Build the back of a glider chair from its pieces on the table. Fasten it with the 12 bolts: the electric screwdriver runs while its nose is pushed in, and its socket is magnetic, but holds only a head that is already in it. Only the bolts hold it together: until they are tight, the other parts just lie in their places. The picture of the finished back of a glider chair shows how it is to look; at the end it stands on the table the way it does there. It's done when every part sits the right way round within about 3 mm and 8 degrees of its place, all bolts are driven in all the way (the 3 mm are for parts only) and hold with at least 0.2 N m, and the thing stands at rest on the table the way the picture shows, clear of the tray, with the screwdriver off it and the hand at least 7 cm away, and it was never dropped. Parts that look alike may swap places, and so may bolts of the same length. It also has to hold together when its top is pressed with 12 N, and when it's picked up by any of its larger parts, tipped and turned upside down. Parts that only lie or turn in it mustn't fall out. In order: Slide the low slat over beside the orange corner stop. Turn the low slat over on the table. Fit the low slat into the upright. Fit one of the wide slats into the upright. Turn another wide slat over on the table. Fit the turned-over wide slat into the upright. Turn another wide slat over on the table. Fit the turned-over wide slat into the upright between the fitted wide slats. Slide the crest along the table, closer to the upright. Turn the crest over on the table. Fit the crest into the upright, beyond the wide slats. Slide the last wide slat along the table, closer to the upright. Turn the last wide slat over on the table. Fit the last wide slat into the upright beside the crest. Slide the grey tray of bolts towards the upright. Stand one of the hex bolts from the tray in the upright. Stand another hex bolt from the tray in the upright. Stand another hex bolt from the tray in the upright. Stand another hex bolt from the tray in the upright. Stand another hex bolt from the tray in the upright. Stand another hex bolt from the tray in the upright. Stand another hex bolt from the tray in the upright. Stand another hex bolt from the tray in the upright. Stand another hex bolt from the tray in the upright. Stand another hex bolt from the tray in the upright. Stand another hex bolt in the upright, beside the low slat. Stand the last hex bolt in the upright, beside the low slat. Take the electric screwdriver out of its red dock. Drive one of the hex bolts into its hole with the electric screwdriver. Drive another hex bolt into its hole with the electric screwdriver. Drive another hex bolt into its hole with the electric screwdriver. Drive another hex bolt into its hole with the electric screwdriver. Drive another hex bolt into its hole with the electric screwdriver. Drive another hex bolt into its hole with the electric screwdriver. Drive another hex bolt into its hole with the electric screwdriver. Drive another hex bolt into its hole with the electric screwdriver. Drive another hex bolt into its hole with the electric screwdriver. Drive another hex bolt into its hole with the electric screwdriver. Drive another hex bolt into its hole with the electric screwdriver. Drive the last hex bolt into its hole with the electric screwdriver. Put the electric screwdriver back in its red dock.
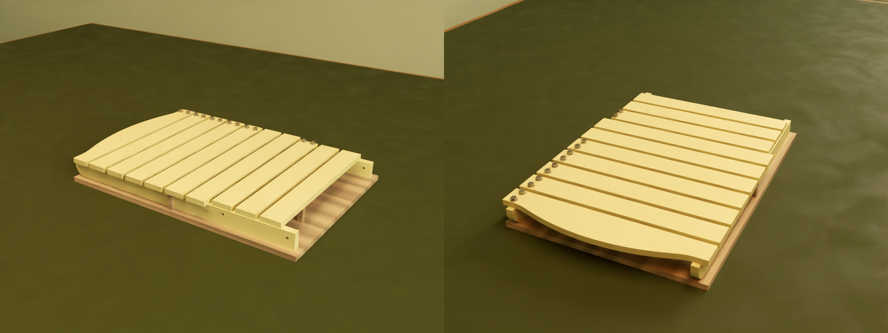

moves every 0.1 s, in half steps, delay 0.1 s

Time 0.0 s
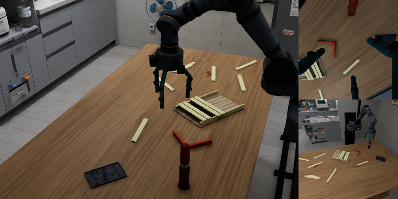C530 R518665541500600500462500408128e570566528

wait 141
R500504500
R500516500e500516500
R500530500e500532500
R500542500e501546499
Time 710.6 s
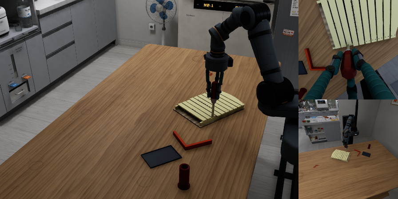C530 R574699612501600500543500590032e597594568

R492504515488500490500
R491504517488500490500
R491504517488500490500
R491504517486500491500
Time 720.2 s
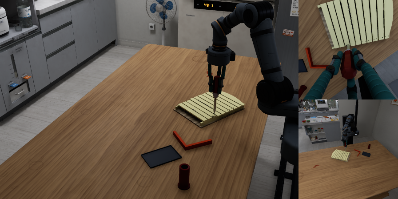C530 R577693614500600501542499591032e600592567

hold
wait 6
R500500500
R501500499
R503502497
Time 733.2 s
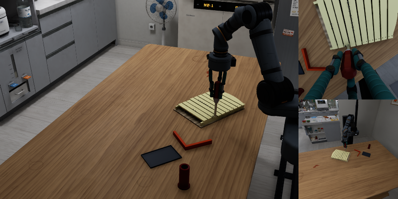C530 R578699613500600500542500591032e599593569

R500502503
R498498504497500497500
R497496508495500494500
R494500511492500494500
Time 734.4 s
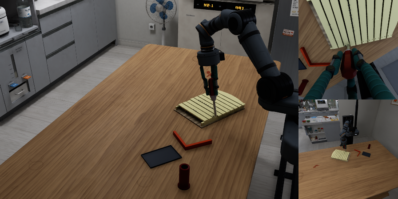C530 R573699620516597479543512589032e591606588

R493500510493500496500
R494498505497500497500
R497496506499500499500
R498492504497500497500
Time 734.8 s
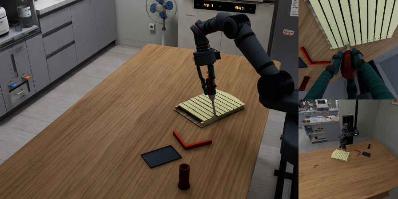C530 R572700622520594473544516588032e588612595

R501488504
R500486500
R501484499
R504482502501500501500
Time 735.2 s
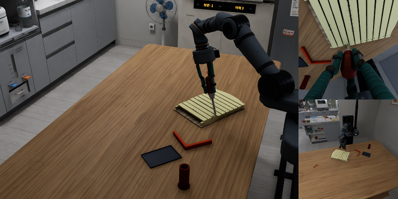C530 R572698623521594472544517588032e588613596

R507482507505500506500
R510486510512500510500
R514490512519500512500
R518494513522500515500
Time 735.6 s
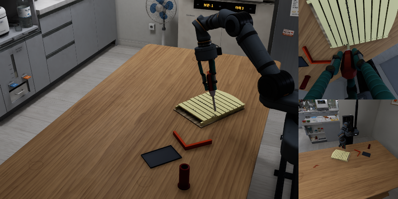C530 R573695624517596476543515589032e591608593

R519496515524500516500
R519498515522500515500
R515500513519500512500
R511502512514500509500
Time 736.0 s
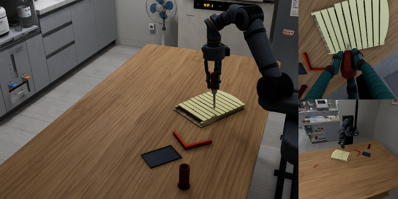C530 R577695627505600493542504591032e597599583

R505504506508500506500
R501504501
hold
R500500500
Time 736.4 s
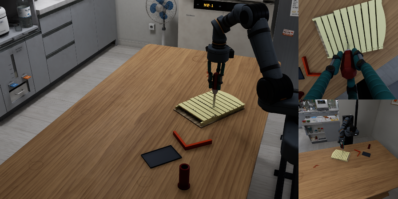C530 R578696629500600501542500591032e600597579

hold
hold
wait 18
R500500503
R496500507
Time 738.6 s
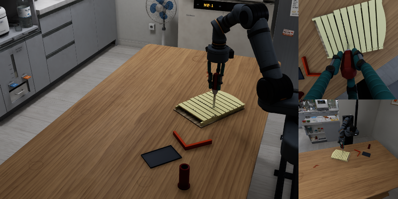C530 R578696629500600500542500591032e600597579

R494500508
R494502508
R496502507
R496504504
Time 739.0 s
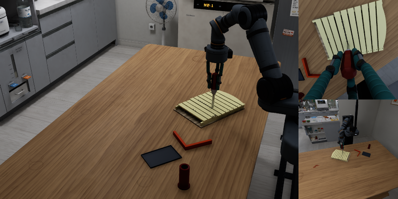C530 R577697630500600500542500591032e599598581

R499506501
R500504500
R501504499
R501506499
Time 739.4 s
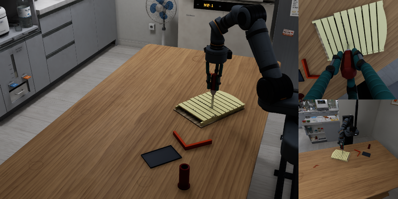C530 R577698631500600500542500591032e599599582

R500508500
R500510500
hold
R500508500
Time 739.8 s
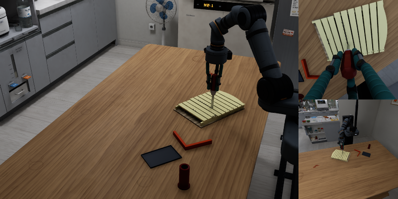C530 R577699631500600501542500591032e599599582

R501508501
R500508500
hold
hold
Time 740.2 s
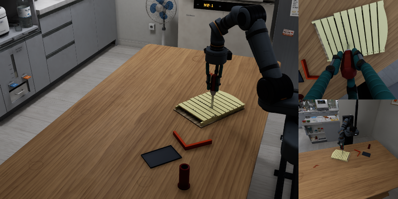C530 R576699631500600501542500591032e598599582

R501504499500500500500
hold
hold
R500506500
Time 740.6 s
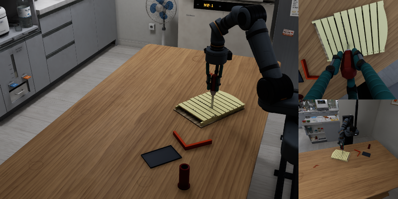C530 R577699631499600501542499591032e598599582

hold
hold
hold
R500502500
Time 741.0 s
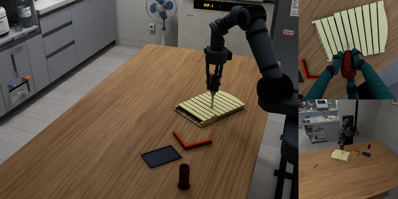C530 R577699631499600501542499591032e598599582

R500498500
R501492501
R503486500
R503476500
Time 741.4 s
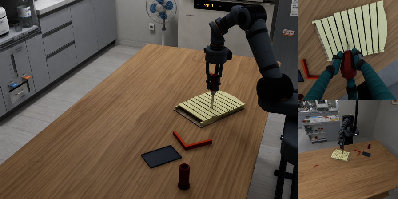C530 R577698631500600501542500591032e599599582

R506472497
R514474495
R526480489
R544490483
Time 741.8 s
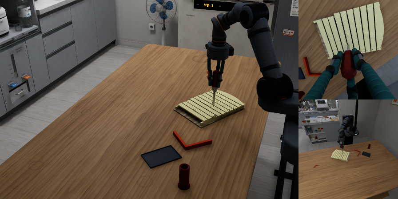C530 R579693630500600501542499591032e600597580

R557496479
R556502480499500499500
R544504483
R526504489
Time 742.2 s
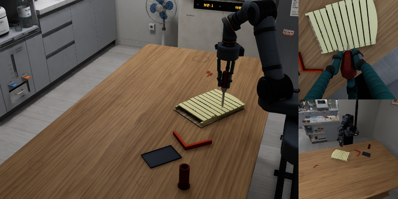C530 R590693626499600501542500591032e606593575

R510502496
R504502499
hold
hold
